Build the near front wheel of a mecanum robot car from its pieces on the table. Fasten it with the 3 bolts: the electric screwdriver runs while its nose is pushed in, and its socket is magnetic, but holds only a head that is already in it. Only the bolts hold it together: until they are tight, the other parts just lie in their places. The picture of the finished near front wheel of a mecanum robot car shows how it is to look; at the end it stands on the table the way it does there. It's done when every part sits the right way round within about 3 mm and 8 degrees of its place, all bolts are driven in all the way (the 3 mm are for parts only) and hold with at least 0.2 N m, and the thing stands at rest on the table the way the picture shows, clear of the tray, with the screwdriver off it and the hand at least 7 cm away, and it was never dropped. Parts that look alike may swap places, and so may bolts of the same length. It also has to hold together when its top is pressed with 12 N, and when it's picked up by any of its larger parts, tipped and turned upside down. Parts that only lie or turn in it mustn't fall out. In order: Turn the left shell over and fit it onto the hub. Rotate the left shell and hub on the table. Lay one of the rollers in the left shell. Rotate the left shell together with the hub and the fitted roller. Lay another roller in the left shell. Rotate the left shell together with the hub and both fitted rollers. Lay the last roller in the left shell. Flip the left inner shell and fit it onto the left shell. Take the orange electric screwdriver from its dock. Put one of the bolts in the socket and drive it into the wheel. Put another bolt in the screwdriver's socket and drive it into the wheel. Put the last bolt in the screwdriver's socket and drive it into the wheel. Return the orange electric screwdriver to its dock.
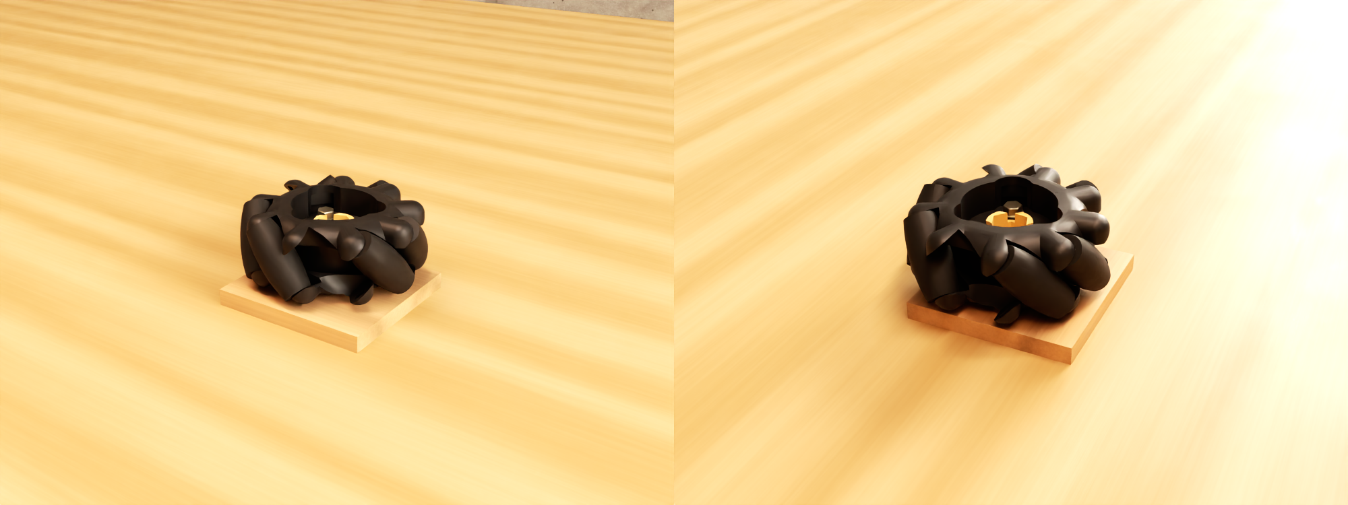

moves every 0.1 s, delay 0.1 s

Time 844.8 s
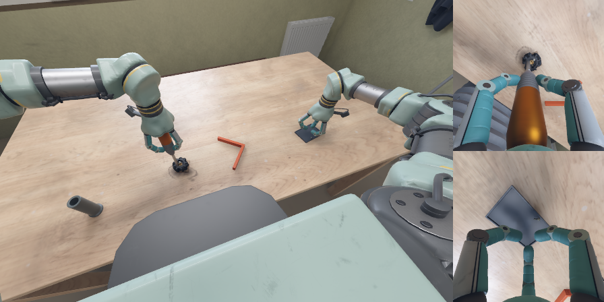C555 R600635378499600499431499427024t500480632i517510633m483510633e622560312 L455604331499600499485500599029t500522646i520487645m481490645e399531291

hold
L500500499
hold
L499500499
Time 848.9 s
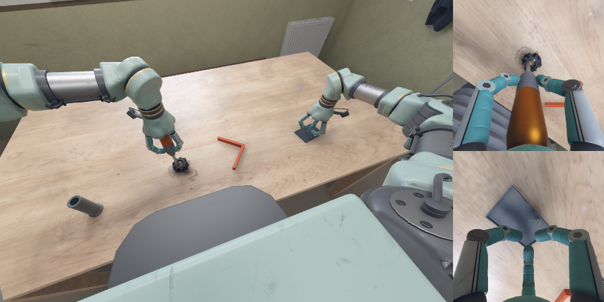C555 R600635378499600499431499427024t500480632i517510633m483510633e622560312 L455605331499600500485500599029t500522646i520487645m481490645e399532292

hold
hold
hold
hold
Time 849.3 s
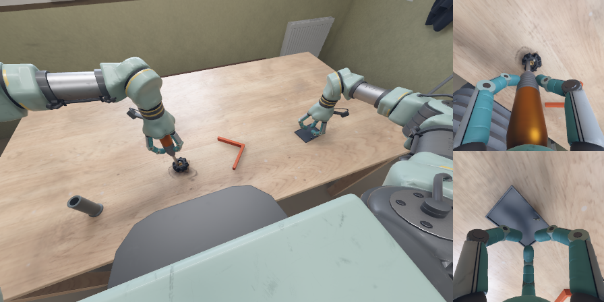C555 R600635378499600499431499427024t500480632i517510633m483510633e622560312 L455606331499600500485500599029t500522646i520487645m481490645e399533292

hold
hold
hold
hold
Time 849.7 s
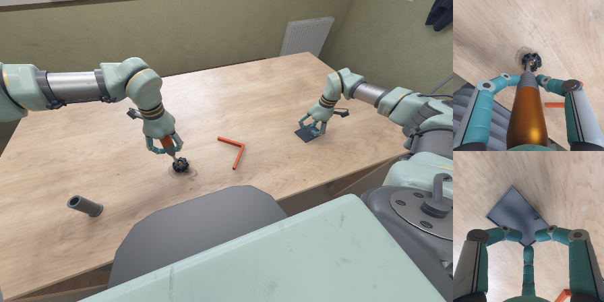C555 R600635378499600499431499427024t500480632i517510633m483510633e622560312 L455606331499600500485500599029t500522646i520487645m481490645e399533292

L499505498
L499508498
L499509498
L499509498
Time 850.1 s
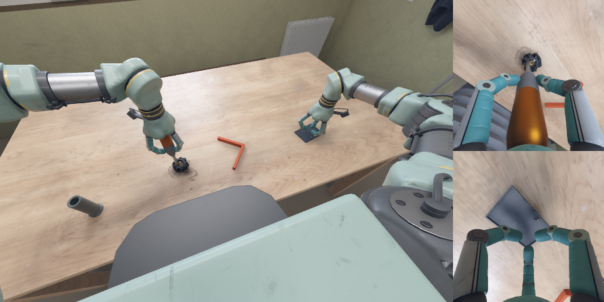C555 R600635378499600499431499427024t500480632i517510633m483510633e622560312 L455606332499600500485500599029t500522646i520487645m481490645e399533292

L499510498
hold
L499510498t500475486i472518481m528515481
L499511498
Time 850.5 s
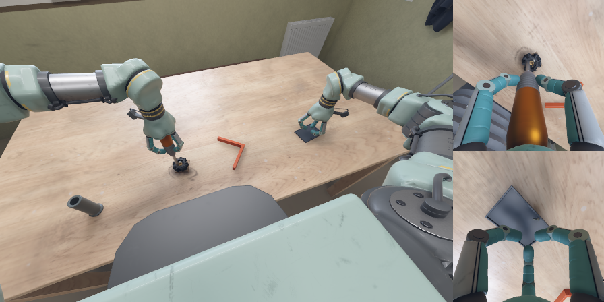C555 R600635378499600500431499427024t500480632i517510633m483510633e621560313 L455606332499600500485500599029t500522646i520487645m481490645e399533292

hold
hold
hold
hold
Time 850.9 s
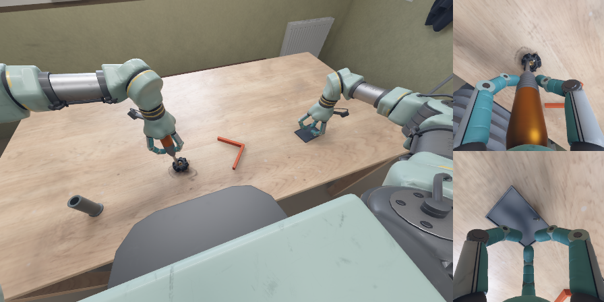C555 R600635378499600500431499427024t500480632i517510633m483510633e621560313 L455606332499600500485500599029t500521646i520486645m481489645e399533292

hold
L498511497
hold
hold
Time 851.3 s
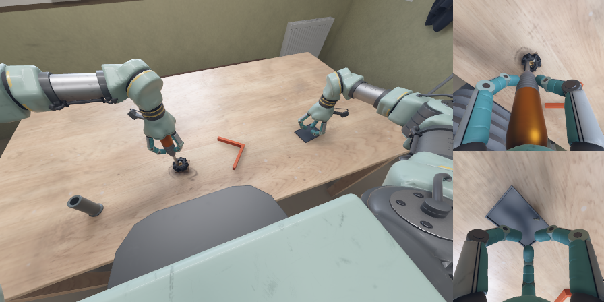C555 R600635378499600500431499427024t500480632i517510633m483510633e621560313 L455606332499600500485500599029t500521646i520486645m481489645e399533292

L499511498
hold
hold
Lt500476487
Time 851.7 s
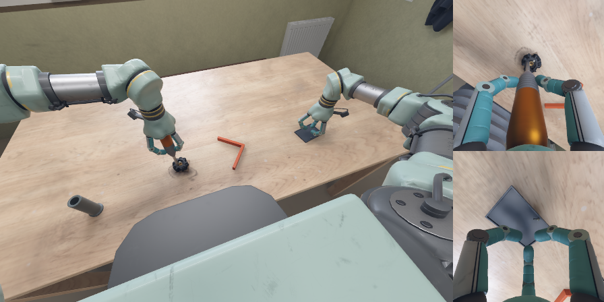C555 R600635378499600500431499427024t500480632i517510633m483510633e621560313 L454607332498600500484500599029t500521646i516483645m479493645e399533292

hold
hold
hold
hold
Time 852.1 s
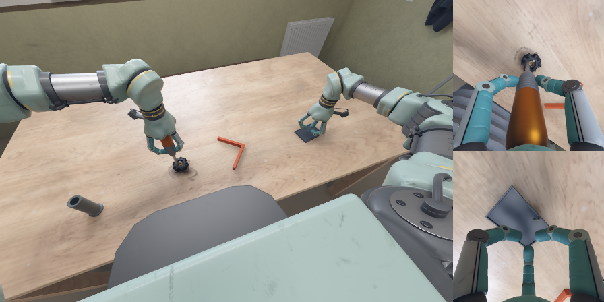C555 R600635378499600500431499427024t500480632i517510633m483510633e621560313 L455607332498600500485500599029t500521646i519485645m480490645e399533293

hold
hold
Le498514501
L499510497
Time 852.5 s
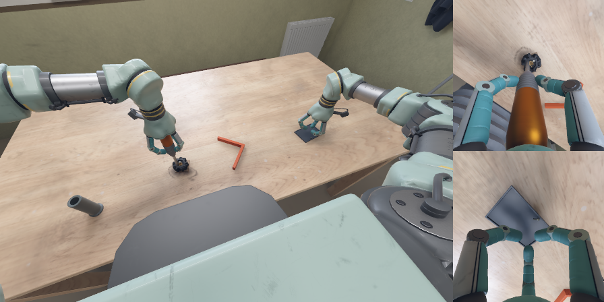C555 R600635378499600500431499427024t500480632i517510633m483510633e621560313 L455607332499600500485500599029t500521646i519485645m480490645e399533293

L499506497500497499500
L499503497500495499500
L499500497500494499500
L499498498500494500500
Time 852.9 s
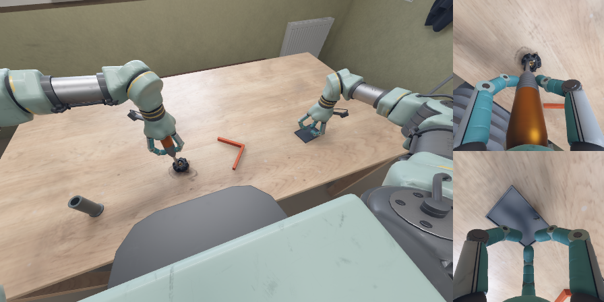C555 R594642381499600499431499428024t500480632i517510633m483510633e615567315 L448614335499600500482500598029t500521646i519485645m481490645e392542296

L499497498
L500497498500497500500
hold
hold
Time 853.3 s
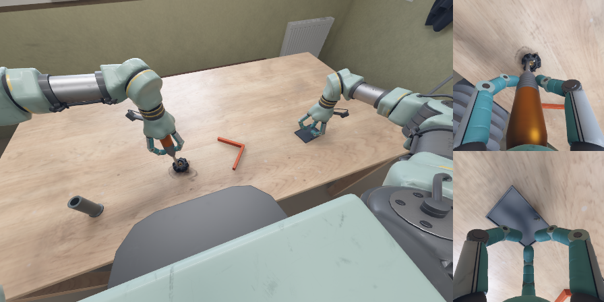C555 R594642381499600499431499428024t500480632i517510633m483510633e615567315 L448612335499600500478500597029t500521646i519485645m481490645e392541295

hold
hold
hold
hold
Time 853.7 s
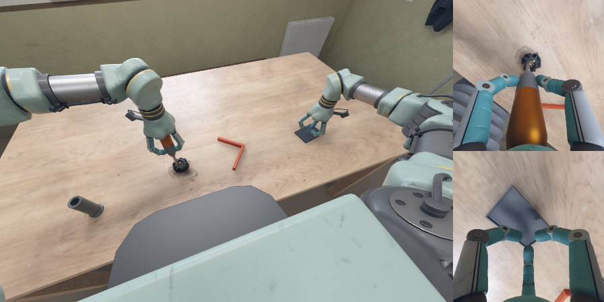C555 R594642380499600499431499428024t500480632i517510633m483510633e615567315 L449612335499600500477500597029t500521646i519485645m481490645e392541295

hold
Li472519481
Lm528515481
hold
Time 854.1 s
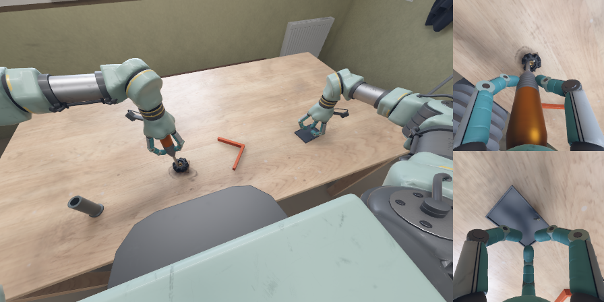C555 R594642380499600499431499428024t500480632i517510633m483510633e615567315 L448612335499600500477500597029t500521646i519485645m481490645e392541295

hold
hold
hold
hold
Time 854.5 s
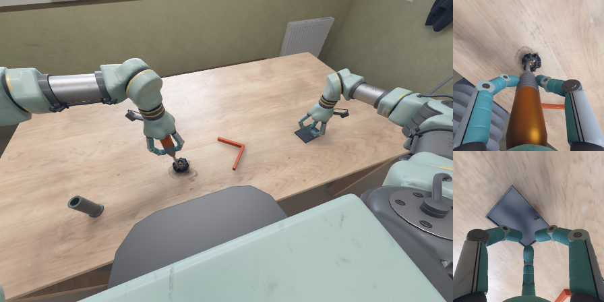C555 R594642380499600499431499428024t500480632i517510633m483510633e615567315 L448612335499600500477500597029t500521646i519485645m480490645e392541295

hold
hold
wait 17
L502500500499500502500
L508499502497500506500
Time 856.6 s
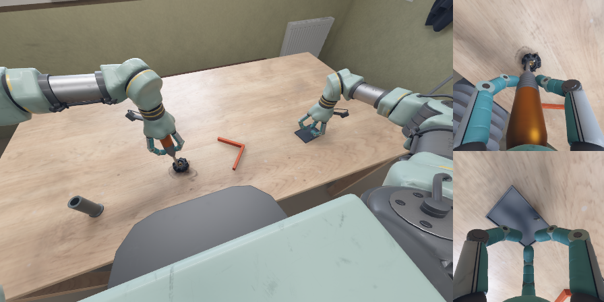C555 R594642381499600499431499428024t500480632i517510633m483510633e615567315 L448612335499600500477500597029t500521646i519485645m480490645e392541295

L514500504495500511500
L517500506494500513500
L518502506494500514500
L517503506494500514500
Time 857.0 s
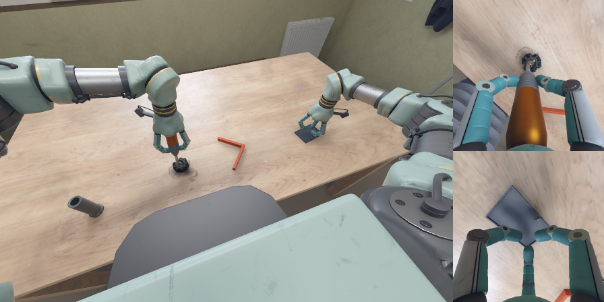C555 R594642381499600499431499428024t500480632i517510633m483510633e615567315 L453613337487599495477502597029t500521646i519485645m480490645e401539301

L517504505494500514500
L517505505494500515500
L517506505494500515500
L517507505494500515500
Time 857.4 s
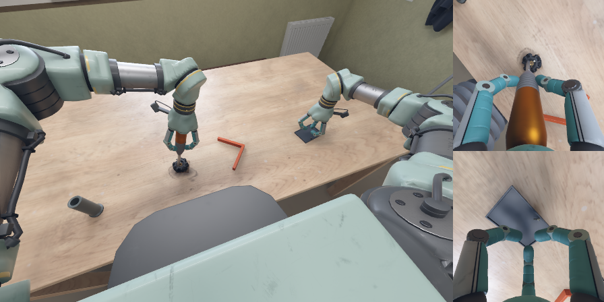C555 R594642380499600499431499428024t500480632i517510633m483510633e615567315 L458614339471595488477505597029t500521646i519485645m480491645e417536307

L513506503496499512500
hold
L502501499499500503500
hold
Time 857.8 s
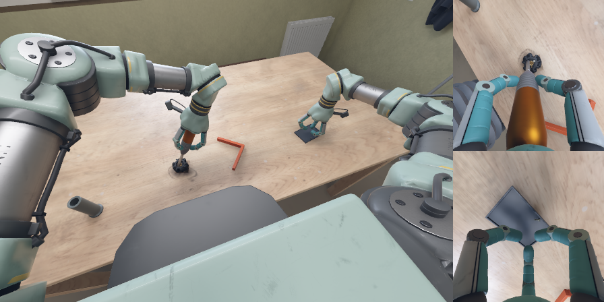C555 R594642380499600499431499428024t500480632i517510633m483510633e615567314 L461616340459590484475506597029t500521646i519485645m480491645e432537310

hold
Li473520481
Le503500500
hold
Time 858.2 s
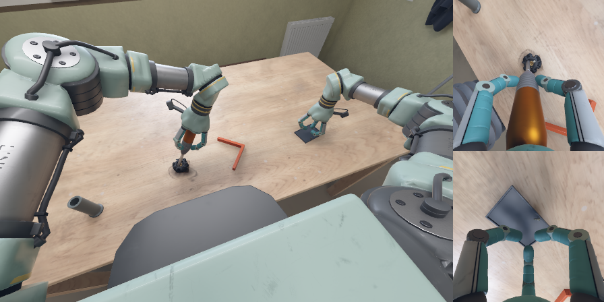C555 R594642380499600499431499428024t500480632i517510633m483510633e615567314 L462616340458589484476506597029t500521646i519485645m480491645e434537310

hold
Lm528514482
hold
hold
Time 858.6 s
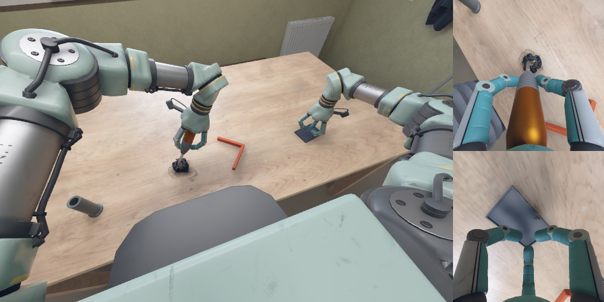C555 R600635378499600499431499427024t500480632i517510633m483510633e621560312 L468609337458589483475506597029t500521646i519485645m480491645e440529307

hold
hold
hold
hold
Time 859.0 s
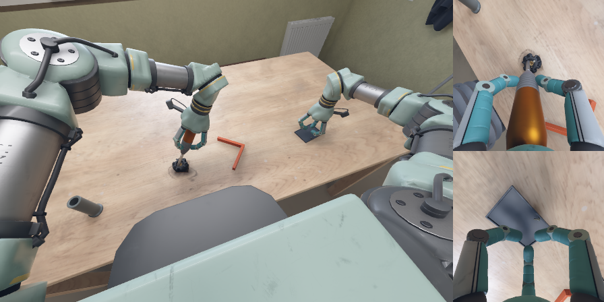C555 R594642380499600499431499428024t500480632i517510633m483510633e615567314 L462615340458589484476506597029t500521646i519485645m480491645e434536310

hold
hold
hold
hold
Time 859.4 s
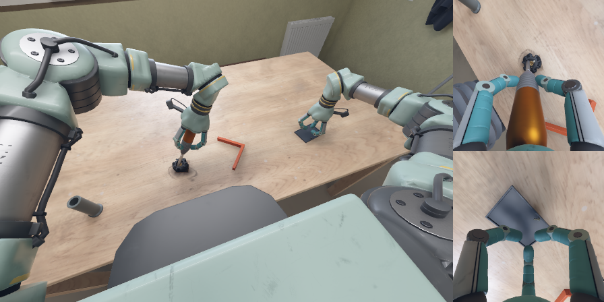C555 R594642380499600499431499428024t500480632i517510633m483510633e615567314 L462615340458589484476506597029t500521646i519485645m480491645e434536310

hold
hold
hold
hold
